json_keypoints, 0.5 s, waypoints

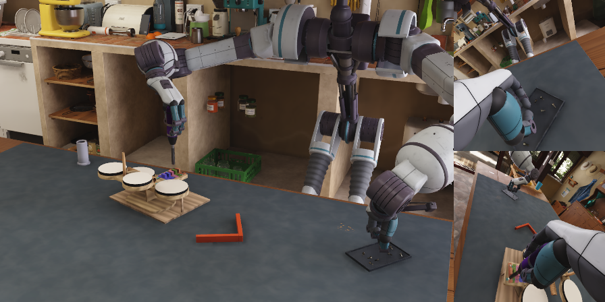R 617 -407 980, 3 1 -100, 54 84 3, 24, tips 22 35 153, 33 79 154, 9 81 154. L 731 305 789, -4 2 -100, 91 41 -3, 0, tips 24 -45 133, 27 -72 136, 9 -54 93. Base. Camera 2017 473 1547, -84 -41 -37, -44 90 0
{"right": {"points": [613.8, -408.2, 1099.5, 605.4, -425.5, 979.0, 629.4, -388.1, 980.2], "thumb": [22.0, 35.4, 153.2], "index": [33.0, 79.2, 154.4], "middle": [9.2, 81.3, 154.1]}, "left": {"points": [735.7, 302.5, 908.7, 740.0, 309.1, 788.5, 721.7, 301.0, 789.1], "thumb": [24.2, -44.7, 133.0], "index": [26.9, -71.8, 135.5], "middle": [9.0, -53.9, 92.8]}, "base": [0.0, 0.0, 0.000]}

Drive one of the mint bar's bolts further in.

{"right": {"points": [614.5, -403.0, 1107.8, 604.8, -409.8, 987.5, 631.8, -399.3, 988.2], "thumb": [22.0, 55.4, 147.2], "index": [31.8, 72.2, 152.4], "middle": [8.8, 69.3, 149.2]}, "left": {"points": [735.5, 302.2, 908.7, 739.8, 308.9, 788.5, 721.6, 300.8, 789.1], "middle": [8.9, -54.6, 92.2]}, "base": [-0.1, -0.1, 0.000]}
